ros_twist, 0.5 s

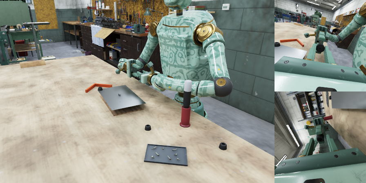R 383 -24 899, 0 100 0, 0 0 -100, 42. L 382 6 899, 0 -100 -1, -100 0 0, 27. Base. Camera 959 1029 1251, -44 -82 -37, -88 48 -2

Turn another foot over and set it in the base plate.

right_twist: {linear: {x: 0.000, y: 0.021, z: 0.000}, angular: {x: 0.00, y: 0.00, z: 0.00}}
right_gripper: {position: 0.042}
left_twist: {linear: {x: 0.000, y: 0.000, z: 0.000}, angular: {x: 0.00, y: 0.00, z: 0.00}}
left_gripper: {position: 0.021}
cmd_vel: {linear: {x: 0.000, y: 0.000}, angular: {z: 0.000}}
